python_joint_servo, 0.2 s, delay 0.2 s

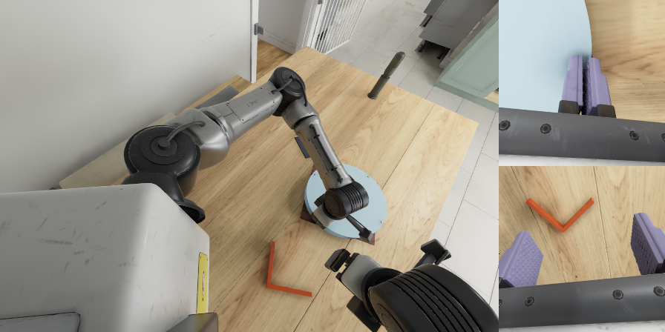R joints 84 14 -78 123 81 -98 67, 362 38 274, 13 11 -98, 64 -77 0, 94. L joints 71 50 -98 119 69 -77 12, 412 207 65, 0 -1 -100, -87 -50 1, 5. Torso joints 551. Base. Camera 165 66 683, 4 49 -87, 100 -8 0
right.servo_j([1.464, 0.239, -1.360, 2.139, 1.417, -1.714, 1.164])
right.gripper.move(0.094)
left.servo_j([1.248, 0.869, -1.702, 2.079, 1.199, -1.346, 0.217])
left.gripper.move(0.005)
torso.move(0.551)
base.move(0.000, 0.000, 0.000)

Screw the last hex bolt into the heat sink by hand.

right.servo_j([1.458, 0.240, -1.366, 2.140, 1.409, -1.710, 1.163])
left.servo_j([1.316, 0.855, -1.796, 2.070, 1.220, -1.295, -0.652])
left.gripper.move(0.000)
torso.move(0.554)
